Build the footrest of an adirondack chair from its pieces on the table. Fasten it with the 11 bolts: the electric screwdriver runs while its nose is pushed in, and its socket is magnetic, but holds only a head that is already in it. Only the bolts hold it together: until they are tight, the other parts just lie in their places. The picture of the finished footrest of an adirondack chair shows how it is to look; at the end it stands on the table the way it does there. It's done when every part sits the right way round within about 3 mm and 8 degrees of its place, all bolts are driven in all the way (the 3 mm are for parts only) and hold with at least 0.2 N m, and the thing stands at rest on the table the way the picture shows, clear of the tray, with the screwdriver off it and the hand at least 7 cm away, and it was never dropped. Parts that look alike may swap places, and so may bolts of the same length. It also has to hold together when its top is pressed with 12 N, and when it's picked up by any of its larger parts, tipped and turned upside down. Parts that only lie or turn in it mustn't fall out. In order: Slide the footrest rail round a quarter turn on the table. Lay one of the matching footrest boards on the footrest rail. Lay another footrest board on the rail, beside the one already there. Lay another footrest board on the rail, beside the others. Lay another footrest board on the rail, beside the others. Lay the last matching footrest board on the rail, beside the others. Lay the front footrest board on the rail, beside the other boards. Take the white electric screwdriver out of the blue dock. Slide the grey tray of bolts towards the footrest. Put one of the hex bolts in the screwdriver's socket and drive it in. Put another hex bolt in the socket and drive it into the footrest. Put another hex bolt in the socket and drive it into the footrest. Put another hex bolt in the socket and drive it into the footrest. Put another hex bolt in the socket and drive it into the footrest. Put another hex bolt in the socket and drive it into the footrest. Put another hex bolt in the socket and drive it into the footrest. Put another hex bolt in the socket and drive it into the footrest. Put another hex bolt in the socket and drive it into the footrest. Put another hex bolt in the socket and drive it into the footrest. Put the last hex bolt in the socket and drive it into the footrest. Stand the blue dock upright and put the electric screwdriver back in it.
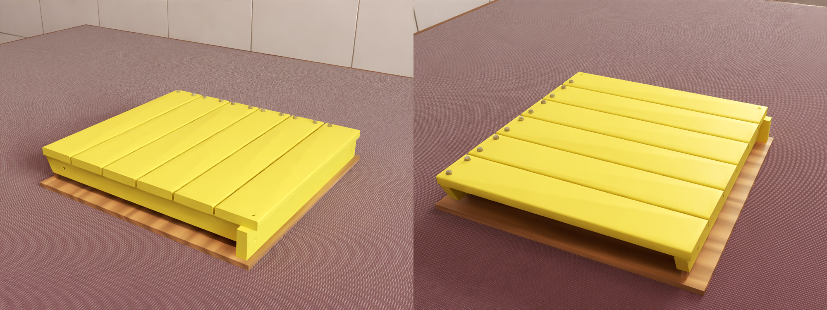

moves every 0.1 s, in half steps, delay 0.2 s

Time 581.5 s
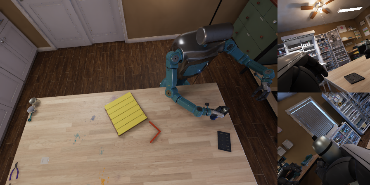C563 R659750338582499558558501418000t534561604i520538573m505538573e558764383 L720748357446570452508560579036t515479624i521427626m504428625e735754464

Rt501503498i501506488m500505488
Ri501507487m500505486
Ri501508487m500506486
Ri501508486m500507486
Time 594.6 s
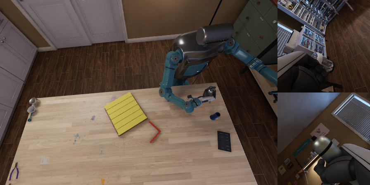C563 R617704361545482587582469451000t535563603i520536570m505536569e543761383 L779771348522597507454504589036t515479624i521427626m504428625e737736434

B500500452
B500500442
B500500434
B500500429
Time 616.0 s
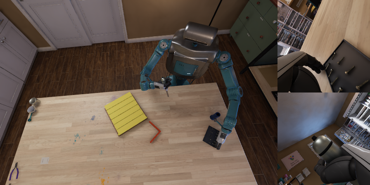C563 R548704379588482544537468413000t535563603i520536569m505536569e501761439 L639787280519597484554503584091t513508624i520402625m504402625e681746369

L440518540502538504500t515493501
L443518543501538502500t514492501
L447518545501538502500t513491501
L450518546502538504500
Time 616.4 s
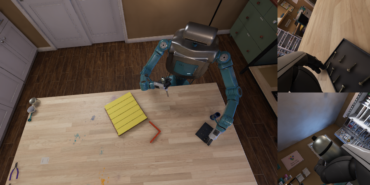C563 R548704379588482544537468413000t535563603i520536569m505536569e501761439 L628787286514597480575503566091t517508624i523402625m504402625e681747369

L453518549502538504500t512491501i502500501
L460518550502536504500t511490501
L467518549502532504500i501501500
L473516539502526504500t511493502i501498500m500497500
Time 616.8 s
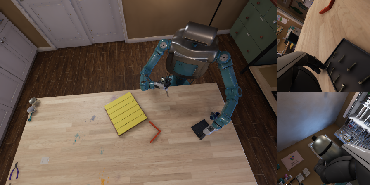C563 R548704379588482544537468413000t535563603i520536569m505536569e501761439 L619787294509597477590502544090t517507624i523402626m504402625e681747369

L481514525502518504500t511494502i501497500
L489508510502510504500i501497500
L495496498t511494502i502497500
L498480492502502504500i503497499
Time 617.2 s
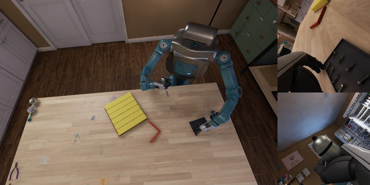C563 R548704379588482544537468413000t535563603i520536569m505536569e501761439 L615787299505597476596502529092t517507624i521401626m504399625e681747369

L503454492t506495501
L514434497t505498500i500499499e517468489
L526418507t493504499i498498499
L534416518t489506499
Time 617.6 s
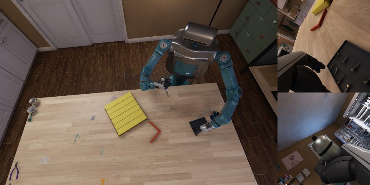C563 R548704379588482544537468413000t535563603i520536569m505536569e501761439 L615780297504597477596503528086t526501626i523401626m504399625e682743367

L534424523t490505499
L531438520
L522456516
L514474509
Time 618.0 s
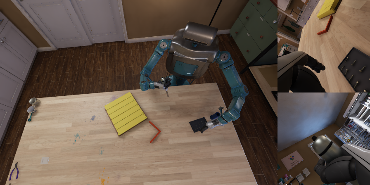C563 R548704379588482544537468413000t535563603i520536569m505536569e501761439 L622764301503597476596503528091t516507625i521403627m504399625e690737368

L506488504
hold
hold
hold
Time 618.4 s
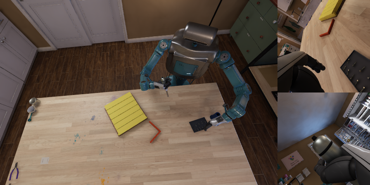C563 R548704379588482544537468413000t535563603i520536569m505536569e501761439 L625759303503597477596503528091t515507625i521403627m504399625e691736368

hold
hold
hold
hold
hold
Ri502509488
hold
hold
hold
hold
hold
hold
hold
hold
hold
Ri501509488
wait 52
Ri502508487
hold
hold
hold
hold
hold
hold
hold
Rm501509486
hold
Ri501509488
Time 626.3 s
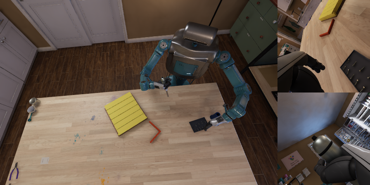C563 R548704379588482544537468413000t535563603i520536569m505536569e501761439 L625759303503597477596503528092t515507625i521402627m504399625e691736368

Rm500510487
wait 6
Rm500510488
hold
hold
hold
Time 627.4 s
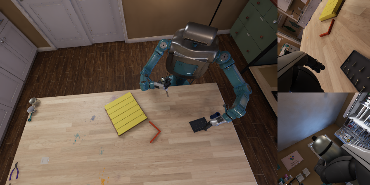C563 R548704379588482544537468413000t535563603i520536569m505536568e501761439 L625759303503597477596503528092t515507625i521402626m504399625e691736368

hold
hold
hold
hold
hold
hold
hold
hold
Rm501510488
hold
hold
hold
hold
hold
Rm500510488
hold
hold
Ri502509488
hold
hold
hold
hold
hold
hold
hold
hold
hold
Ri501509488
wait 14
Rm500510487
hold
hold
hold
hold
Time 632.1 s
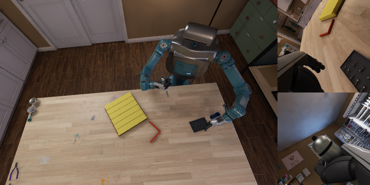C563 R548704379588482544537468413000t535563603i520536569m506536569e501761439 L625759303503597477596503528092t515507625i521401626m504399625e691736368

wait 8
Ri502509488
hold
hold
hold
Rm501510487
hold
hold
hold
hold
hold
Lt500498500m500503500
Ri501509488 L505500504502500499500t500492500i500503499m500505500
L510500511503498501500t500496500i500507499m500505500
Rm500510487 L519498519505496502500t500497499i500507499m500505500
L526496529508496503500t500497499i500502499m500505500
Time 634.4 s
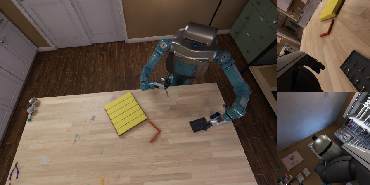C563 R548704379588482544537468413000t535563603i520536569m506536569e501761439 L625759303504597477596503528084t516502625i521403626m504403625e692736369

L535494538510494502500t500499500m500501500
L542496546513492503500t500493501i500505500m500503500
L546496551513492504500t499498500i500501500m500502500
L549494551515492503500
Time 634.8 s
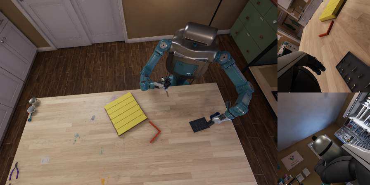C563 R548704379588482544537468413000t535563603i520536569m506536569e501761439 L631758310503599483595503532077t516500624i521408625m504407625e700734374

L548492550515492503500
L545494549513492503500t500501500
L540496543513494503500
L532496535510494502500
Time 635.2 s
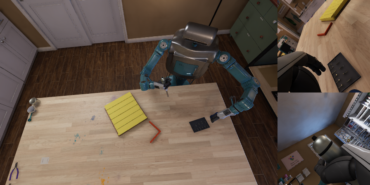C563 R548704379588482544537468413000t535563603i520536569m506536569e501761439 L641757321501600493592502538073t515497624i521409625m504409625e711729382

L524498524507496501500
L514498515505498502500
L506498508
hold
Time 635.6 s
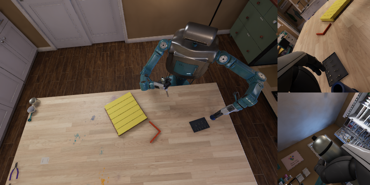C563 R548704379588482544537468413000t535563603i520536569m506536569e501761439 L647757328500600499591500541074t515498624i521409625m504409625e717724388

hold
L500500500
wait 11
Rm500510487
hold
hold
hold
hold
hold
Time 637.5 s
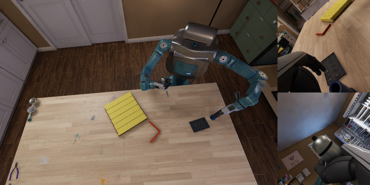C563 R548704379588482544537468413000t535563603i520536569m505536569e501761439 L648756329500600500591500542074t515498624i521409625m504409625e717724388

hold
hold
hold
hold
hold
hold
hold
hold
hold
hold
hold
hold
hold
hold
hold
hold
hold
Ri502509488
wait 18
Ri501509488 L500502500t500495500i500505500m500505500
L502508499i500506500
L503518501t500495500i500506500m500505500
L501532502t500495500i500505500m500505500
L499540503t500499500i500501500m500501500
L497544504499500498500t500495500i500504500m500501500
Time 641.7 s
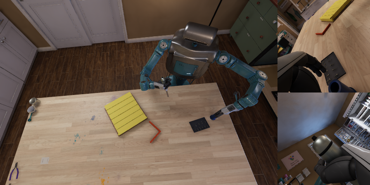C563 R548704379588482544537468413000t535563603i520536569m505536569e501761439 L648759329500600500591500542063t515493624i521415625m504414625e718724389

L500544504t501489500i500508500m500504500
Rm501510487 L500538504t501482498i500512499m500506499
L501528502t500502500i500498500m500501500
L500518500
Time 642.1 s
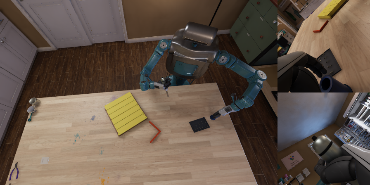C563 R548704379588482544537468413000t535563603i520536569m505536569e501761439 L648769329500600500591500542044t516481624i521424625m504419625e718726390

L500510500
L500504500
hold
Lt500498500i500502500m500502500
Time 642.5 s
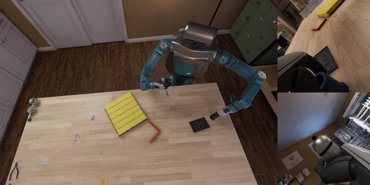C563 R548704379588482544537468413000t535563603i520536569m506536569e501761439 L648772329500600500591500542055t515488624i521419625m504418625e718726390

Lt500495500i500505500m500505500
hold
Lt500495500i500505500m500505500
Lt500496500i500505500m500505500
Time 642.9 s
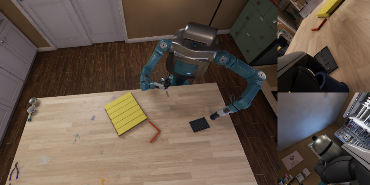C563 R548704379588482544537468413000t535563603i520536569m506536569e501761439 L648772329500600500591500542048t515485624i521422625m504422625e718726390

Lt500496500i500505500m500505500
Lt500496500i500505500m500505500
Lt500496500i500501500m500505500
Lt500496500i500499500m499500500
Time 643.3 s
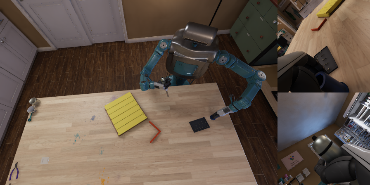C563 R548704379588482544537468413000t535563603i520536569m506536569e501761439 L648772329500600500591500542038t515480625i521427625m504427625e718726390

Rm500509487 Lt499500500i500501500m500501500
Lt500494499i500505499m500503499
Lt501488497i500510498m500506498
Lt501482495i500512497m500508497
Lt501483496
Lt501483496i499512498m501508498
Rm500510487
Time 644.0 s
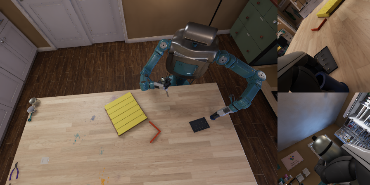C563 R548704379588482544537468413000t535563603i520536569m505536569e501761439 L648772329500600500591500542032t516477624i521429626m504429625e718727390

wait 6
Ri502508488
hold
hold
hold
hold
L500498500
L500494500
L501490497
L505482493
L513478482499500503500
L525478469t499483496i499512497
Rm501510488 L536482452
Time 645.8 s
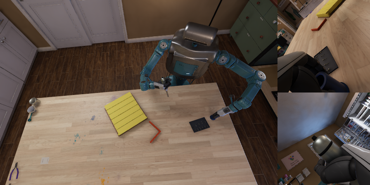C563 R548704378588482544537469413000t535563603i520536569m505536569e501761439 L648770329500600501591500541033t517477624i521429626m505429625e718727390

L542484442
L547470438
L548474440m500507498
L547486442t499484496i500510498m500510498
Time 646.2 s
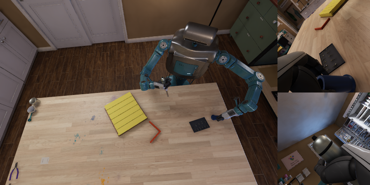C563 R548704378588482544537469413000t535563603i520536569m506536569e501761439 L655768319499600500591501541032t517477624i521430625m505429626e715729386

L544524441t501492498i500505499
L542526442i500505499m500504500
Ri501509488m500510488 L487488518500500500500t501495499i500504499m500504499
L470476542i500504499m500504499
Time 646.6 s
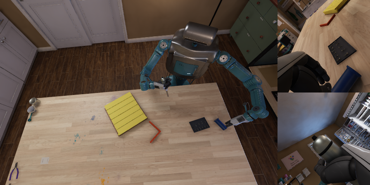C563 R548704379588482544537469413000t535563603i520536569m506536569e501761439 L665767307499600500591501541002t516458620i520443623m505439624e708732380

Lt500496499
Lt500496499i500504499m500503500
Lt501495498i500505499
Lm500502500
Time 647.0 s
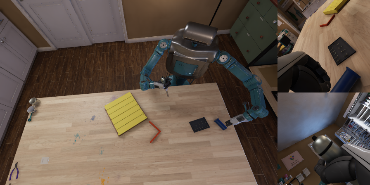C563 R548704379588482544537468413000t535563603i520536569m506536569e501761439 L662765310499600500591501542000t516456620i521445622m505443623e711730382

Lt501494499i500506499m500502500
hold
Lt501494498i499506498m500502500
Lt501492497i499508497m500503500
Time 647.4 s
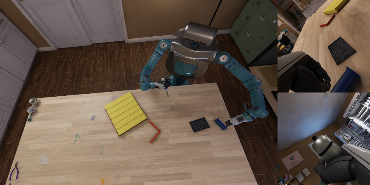C563 R548704379588482544537468413000t535563603i520536569m506536569e501761439 L662765310499600500591501542000t516455621i521446624m505446623e711731382

Rm500510487
hold
Lt501492497i500508497
Lm500502499
hold
Lt501491497i499508497
hold
Li499509497
hold
Lt501491496m500502499
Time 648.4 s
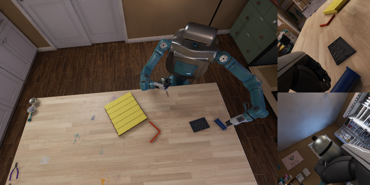C563 R548704379588482544537468413000t535563603i520536569m505536569e501761439 L662765310499600500591501541000t515455622i521447624m504449623e711731382

Lt501490496i499510496
hold
hold
hold
Lt502490496
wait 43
Ri502508488
hold
hold
hold
Rm501510487
hold
hold
hold
hold
hold
hold
hold
Rm500510487
hold
Ri501509488
hold
hold
hold
hold
hold
hold
hold
hold
Rm500510487
Lt501494498i499505499m500503499
Lt500509503i500488503m500508490
Lt499529506i499474504m501512473
Lt499546503i497457500m502508464
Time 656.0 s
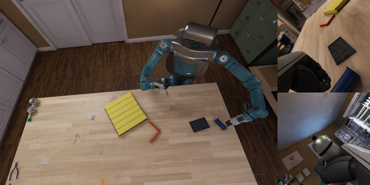C563 R548704379588482544537468413000t535563603i520536569m505536569e501761439 L662765310499600500591501541000t515455622i520446625m504449623e711731382

Lt500540499i496467498m501499464
Lt501531495i496476495m500496479
Li498488497
Li499493498
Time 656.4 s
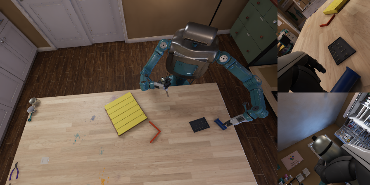C563 R548704379588482544537468413000t535563603i520536569m505536569e501761439 L662765310499600500591501541054t515500626i517404626m506458579e711731382

hold
hold
hold
hold
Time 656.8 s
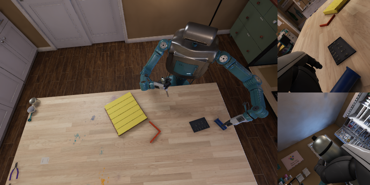C563 R548704379588482544537468413000t535563603i520536569m505536569e501761439 L662765310499600500591501541072t515513623i516394624m506456575e711731382

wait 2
R501494502 L501496502
R502482504e518490495 L501482502
R502464504e532474493 L501464502498500501500e487488502
R502452504e535458493 L501452502e479484502
R501454502e529452496 L501456502e478480500
R499464498e523460497 L499466498
